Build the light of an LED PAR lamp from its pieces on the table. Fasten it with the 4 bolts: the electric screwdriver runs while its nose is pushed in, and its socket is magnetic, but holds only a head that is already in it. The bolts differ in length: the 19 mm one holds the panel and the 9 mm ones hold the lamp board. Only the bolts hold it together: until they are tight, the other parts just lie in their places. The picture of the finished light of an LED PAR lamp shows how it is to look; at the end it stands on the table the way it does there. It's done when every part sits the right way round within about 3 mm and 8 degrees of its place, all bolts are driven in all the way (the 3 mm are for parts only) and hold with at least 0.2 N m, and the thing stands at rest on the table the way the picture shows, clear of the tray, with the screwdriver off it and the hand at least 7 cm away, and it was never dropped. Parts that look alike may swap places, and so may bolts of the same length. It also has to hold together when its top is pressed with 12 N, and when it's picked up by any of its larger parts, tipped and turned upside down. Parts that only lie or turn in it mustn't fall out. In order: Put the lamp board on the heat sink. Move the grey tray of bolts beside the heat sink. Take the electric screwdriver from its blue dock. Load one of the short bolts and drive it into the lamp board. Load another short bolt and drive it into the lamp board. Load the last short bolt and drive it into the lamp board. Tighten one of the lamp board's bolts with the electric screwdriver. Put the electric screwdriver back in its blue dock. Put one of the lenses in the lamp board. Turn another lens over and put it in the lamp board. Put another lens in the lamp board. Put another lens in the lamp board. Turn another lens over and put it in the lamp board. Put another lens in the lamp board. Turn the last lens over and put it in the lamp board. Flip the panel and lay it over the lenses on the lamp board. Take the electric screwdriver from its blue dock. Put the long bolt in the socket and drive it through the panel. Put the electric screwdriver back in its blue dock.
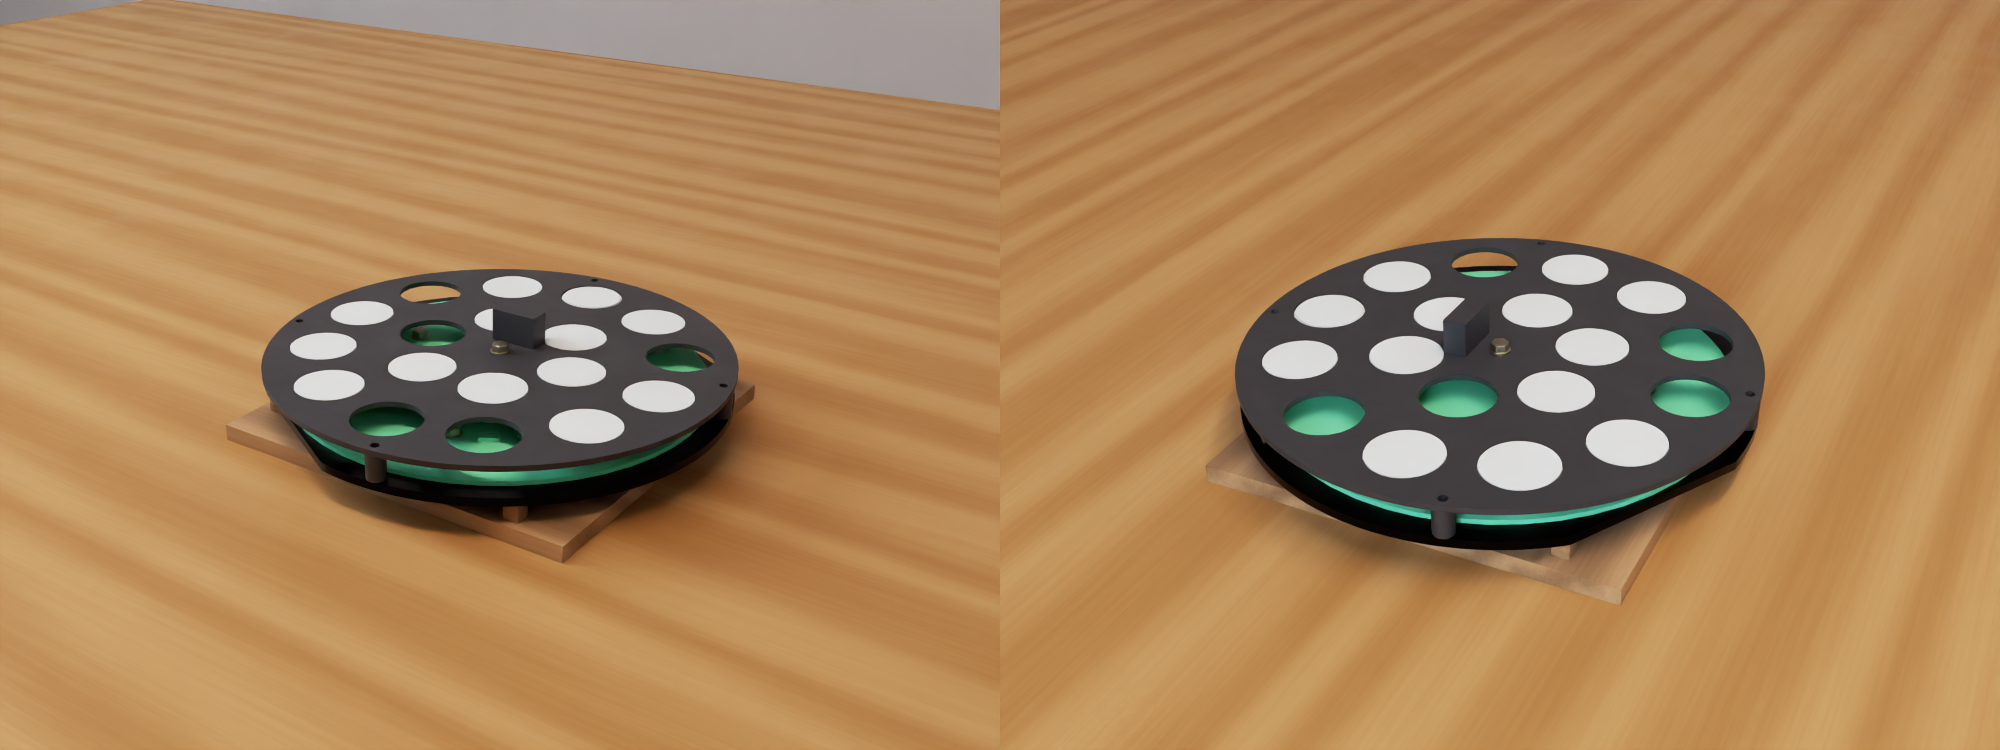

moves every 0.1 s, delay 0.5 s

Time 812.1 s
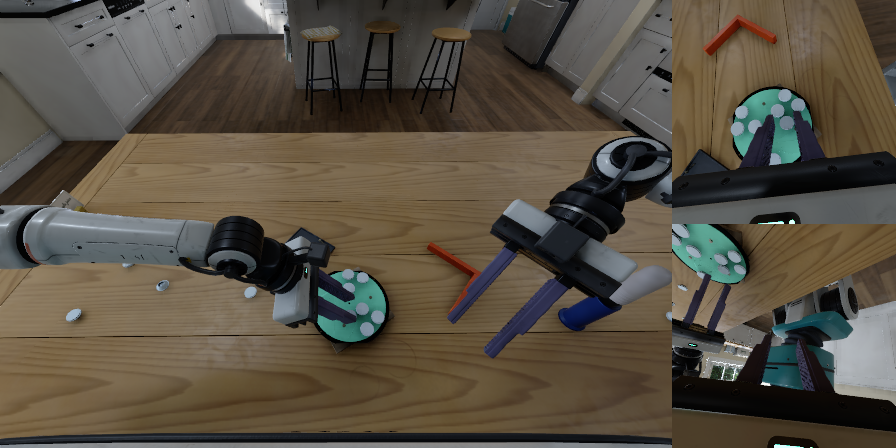C550 R543593271441560446567499426042e632532252 L506619300559580506503505400032e393552283 E500550

L451502513500491501500
L451502513500491501500
L451502513500490501500
L451502513500490501500
L451503513500491501500
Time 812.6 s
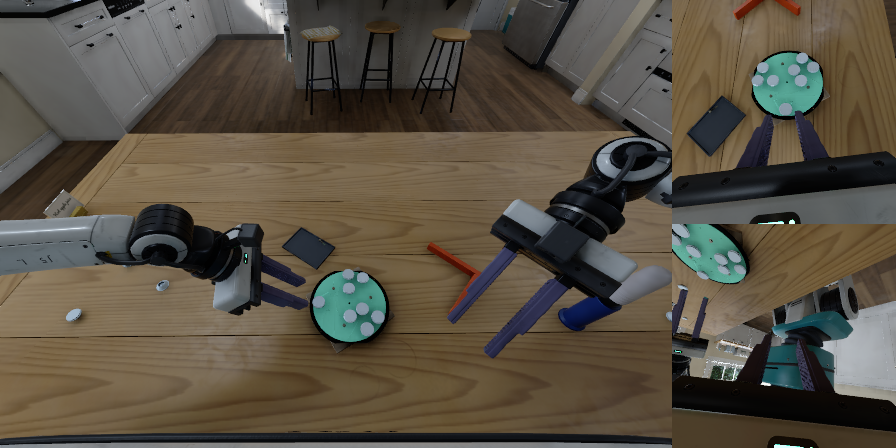C550 R543593271441560446567499426042e632532252 L479618307556582514519504402037e376547266 E500550

L451503514500491501500
L450502514500491501505
L450502515500491500500
L451502516500491500500
L451502514500490500500
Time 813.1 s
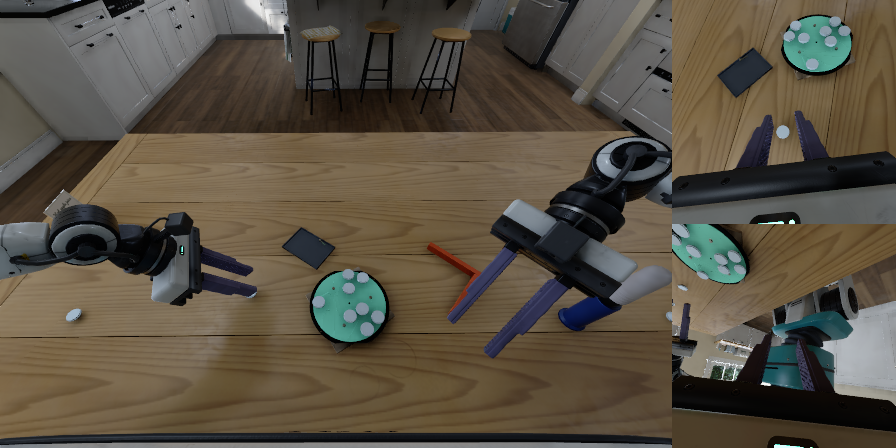C550 R543593271441560446567499426042e632532252 L452619314552582524537505407037e366544247 E500550

L451502512500490500500
L451502512501491500500
L450502513501491500500
L449501513501490500500
L449500513501490500500
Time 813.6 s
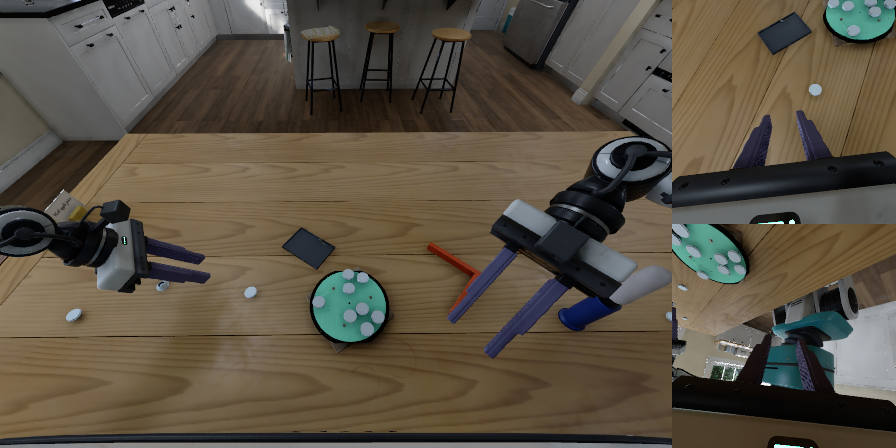C550 R543593271441560446567499426042e632532252 L424621322547582533552504415042e363541235 E500550

L449501513501491499500
L452503513501491499500
L458506512501491500500
L467510509501493500500
L481515505
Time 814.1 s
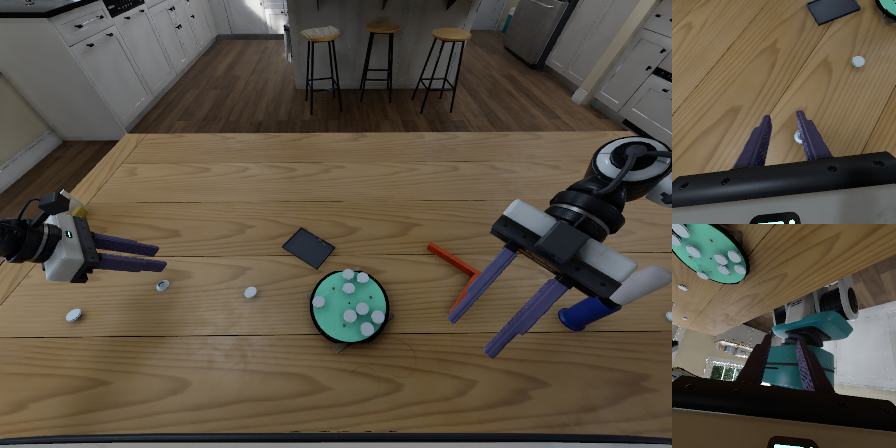C550 R543593271441560446567499426042e632532252 L395621329541581542567505426042e363540230 E500550

L492516502e501501509
L498510500
hold
hold
L500500500
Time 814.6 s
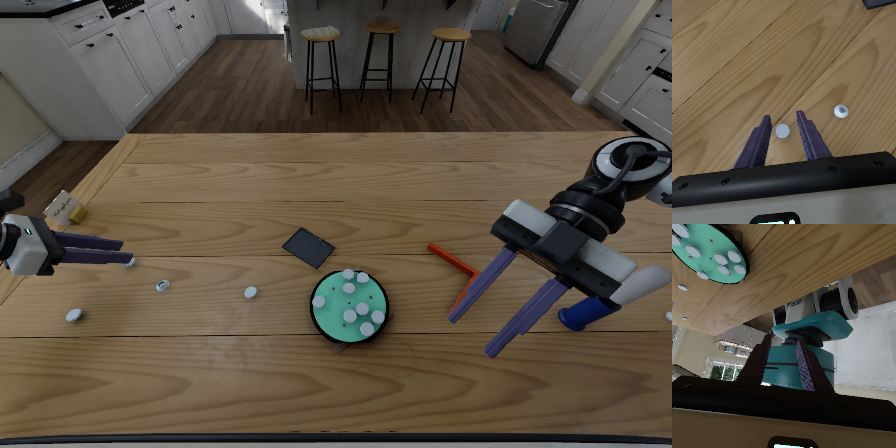C550 R543593271441560446567499426042e632532252 L375625334537580548576504435042e363542234 E500550

hold
hold
hold
hold
hold
hold
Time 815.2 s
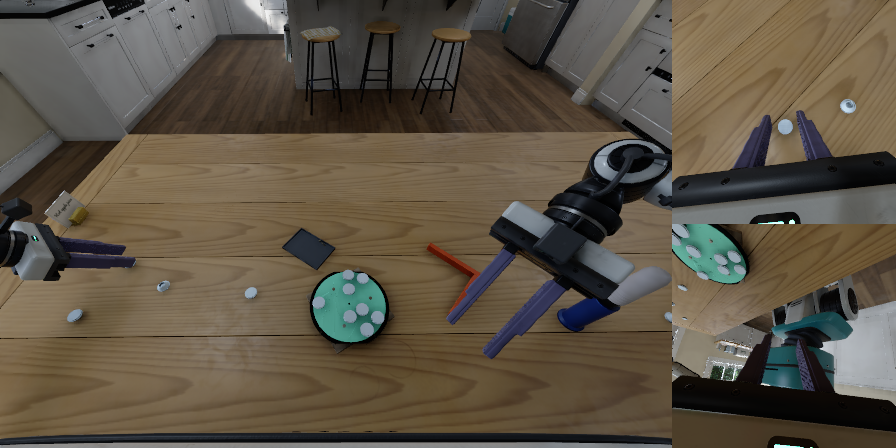C550 R543594271441560446567499426042e632532253 L375629334536580548576505435042e363543235 E500550

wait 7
L500502500500500500503
L500508500
L500512500500500500497
L500511500
L500508500500500500497
L500504500500500500497
hold
L500500500500500500497
hold
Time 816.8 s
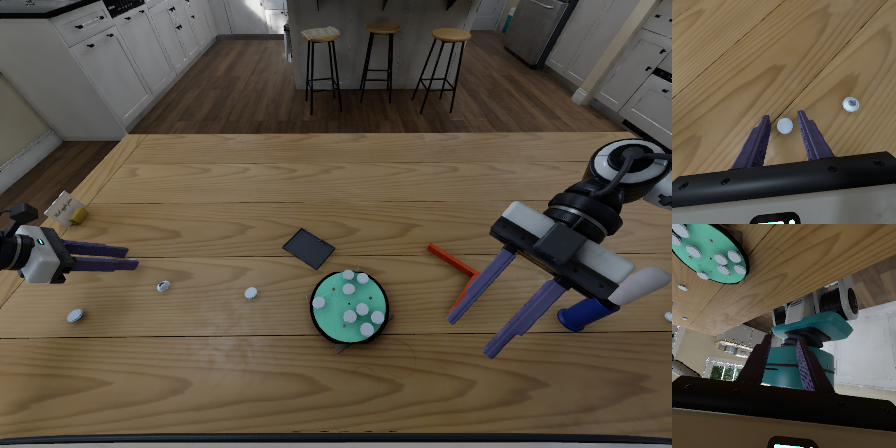C550 R543594271441560446567499426042e632532253 L375633334536580548576505435039e364544237 E500550

L500500500500500500497
hold
hold
hold
hold
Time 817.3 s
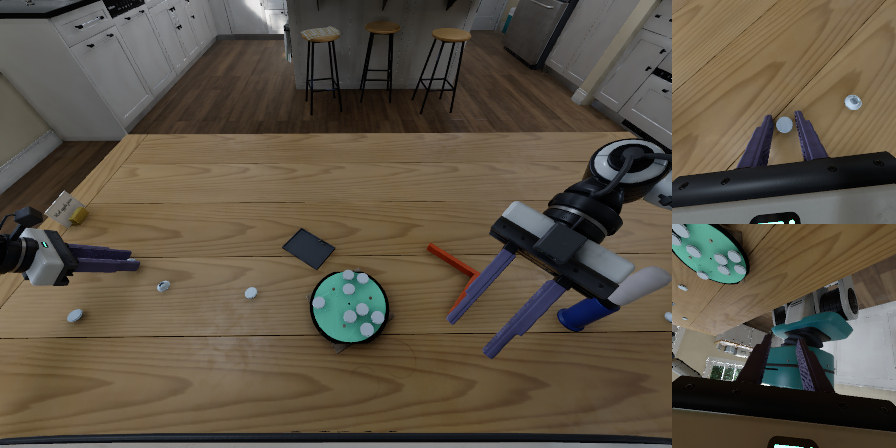C550 R543594271441560446567499426042e632532253 L375634334536580548576505435036e364544237 E500550

L500500500500500500497
hold
L500500500500500500497
hold
L500500500500500500497
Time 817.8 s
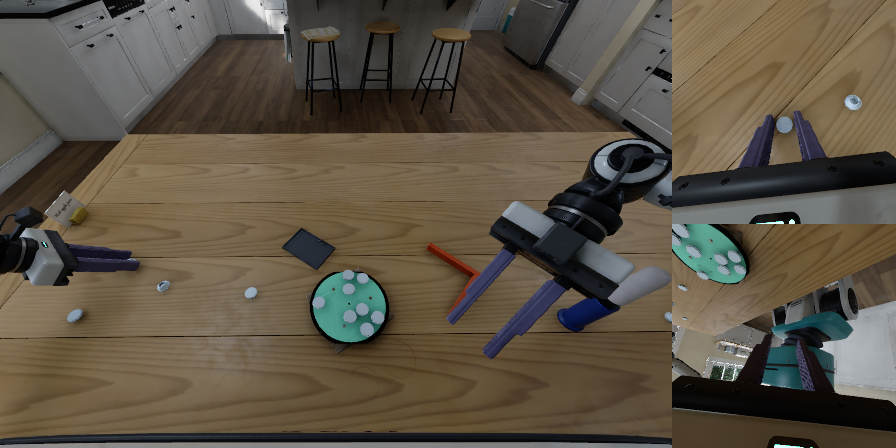C550 R543594271441560446567499426042e632532253 L375634334536580548576505435033e364544237 E500550

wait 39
L500499500
L502491499
L504481498
L515476496499502500500
L528477493499506501500
L539481491499509501500
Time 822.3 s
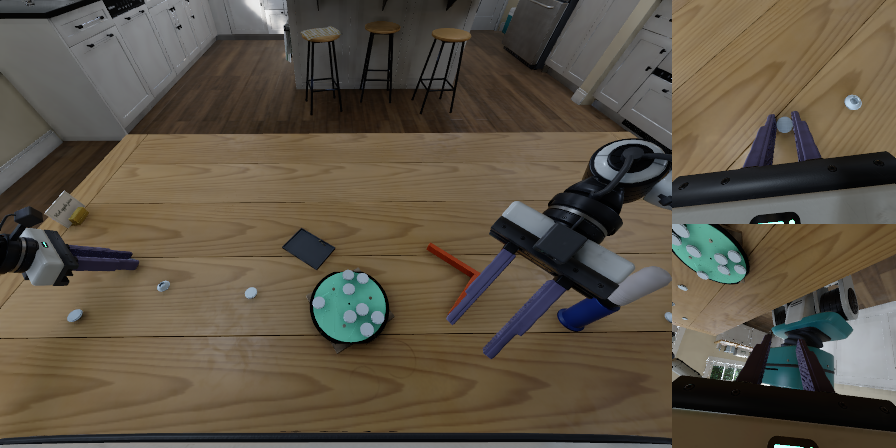C550 R543594271441560446567499426042e632532253 L375634334536580548576505435026e364544237 E500550

L545486489499510501500
L548490488499511501500
L549491487499511501500
L549492487499511501500
L548494488499510500500
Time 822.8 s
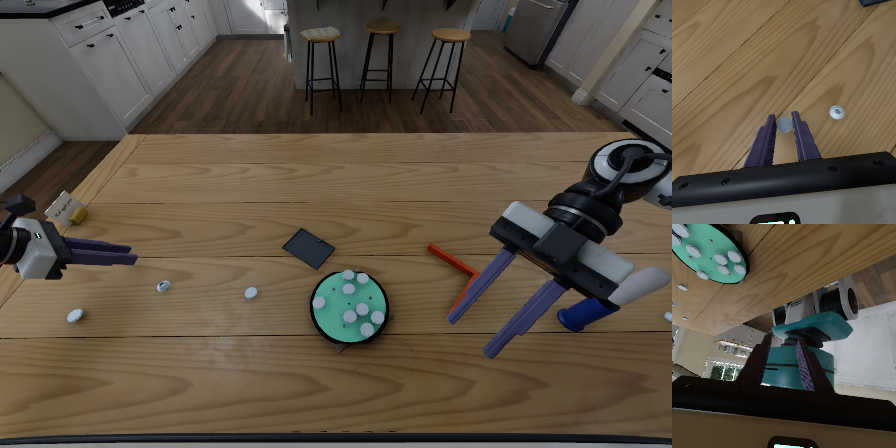C550 R543594271441560446567499426042e632532253 L384624332538581545572505431026e363541232 E500550

L549494489499511500500
L549495488499511500500
L548495487499511500500
L548496487499511500500e504500520
Re500502499 L549497487499511500500
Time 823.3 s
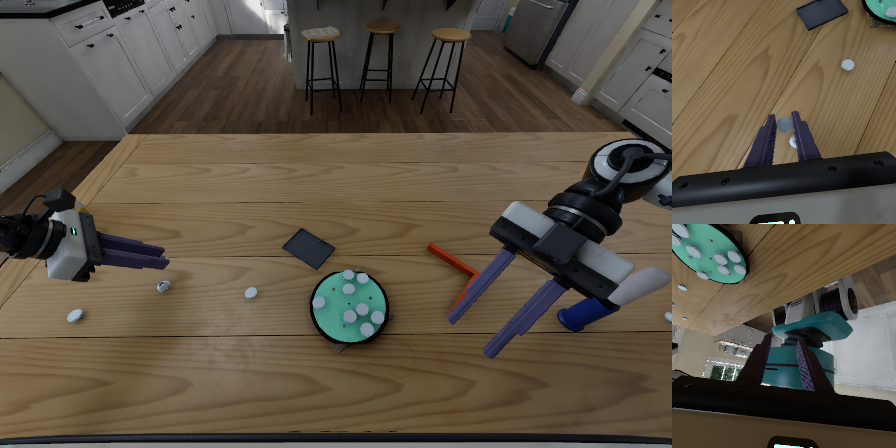C550 R543594271441560446567499426042e632532253 L411618326544583536556506418026e363541232 E500550

L549498488500511499500e507501526
Re501504499 L548500487500511499500
L548500488500510499500
L549504487499510499500e514505533
L550501489500511498500
